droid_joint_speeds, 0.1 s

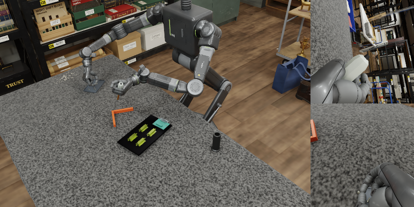R joints 58 44 -58 59 96 -64 -7, 554 -283 50, -37 38 -85, 91 34 -24, 0, tips 18 39 105, 20 52 107, 7 45 62, -10 43 56, -22 42 51. L joints 43 20 -56 96 144 58 13, 632 59 255, 81 -52 27, -59 -71 39, 0, tips 34 -65 102, 20 -41 64, 5 -39 65, -10 -35 61, -22 -33 58. Torso joints 292. Base. Camera 1222 1295 1155, -46 -64 -61, -78 62 -5

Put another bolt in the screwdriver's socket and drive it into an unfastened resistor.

[-0.06, -0.06, 0.04, 0.04, 0.12, -0.05, 0.69, 0.99, 0.000, 0.000, 0.000, 0.000, 0.000, 0.000, 0.000, 0.000, 0.000, 0.000, 0.000, 0.000, 0.000, 0.000, 0.000, 0.00, -0.16, 0.02, -0.07, 0.06, -0.04, 0.06, 1.00, 0.000, 0.000, 0.000, 0.000, 0.000, 0.000, 0.000, 0.000, 0.000, 0.000, 0.000, 0.000, 0.000, 0.000, 0.000, 0.000, 0.000, 0.000, 0.00]
